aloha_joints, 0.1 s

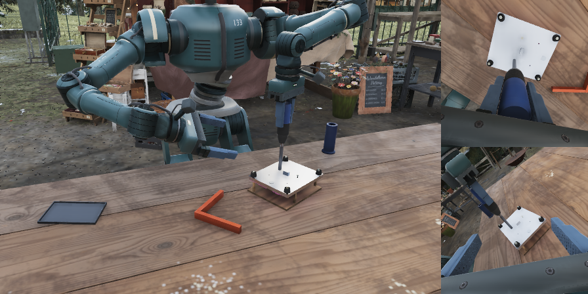R joints 59 50 -66 85 -39 60 -63, 503 -123 209, 0 95 -31, 94 -11 -32, 110. L joints 109 26 -110 102 -75 76 99, 436 78 208, 0 0 -100, 47 -88 0, 34. Torso joints 380. Base. Camera 1282 -423 557, -86 31 -41, 34 94 0
[1.909, 0.455, -1.921, 1.779, -1.301, 1.327, 1.729, 0.31, 1.024, 0.881, -1.143, 1.478, -0.675, 1.053, -1.092, 1.00, 0.380, 0.000, 0.000, 0.000]

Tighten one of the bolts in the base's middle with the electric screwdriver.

[1.905, 0.454, -1.925, 1.780, -1.306, 1.321, 1.730, 0.00, 1.025, 0.880, -1.144, 1.477, -0.675, 1.054, -1.091, 1.00, 0.380, 0.000, 0.000, 0.000]
